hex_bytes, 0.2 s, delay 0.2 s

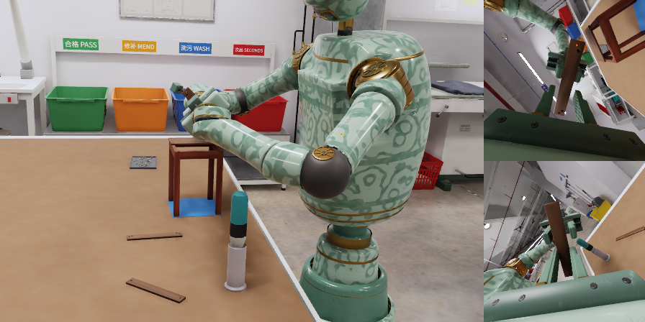R -72 266 1309, 19 0 -98, -69 71 -14, 22. L -92 241 1283, -20 0 98, -69 71 -14, 36. Base. Camera 588, 1 28 96, 100 -5 0

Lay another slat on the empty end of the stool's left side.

7FD8047A17EB7DB7C0DA480C8197137F8820833ACE800800800
